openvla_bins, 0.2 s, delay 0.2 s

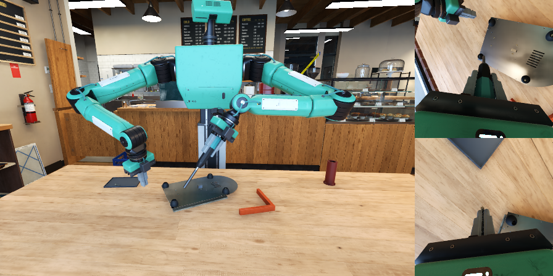R -257 181 810, 3 88 47, 61 -39 69, 2. L 4 49 735, -56 83 1, 68 45 58, 28. Base. Camera 431, -1 -97 -24

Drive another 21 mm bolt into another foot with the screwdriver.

145 130 114 128 183 151 0 135 129 128 119 134 136 0 128 128 128
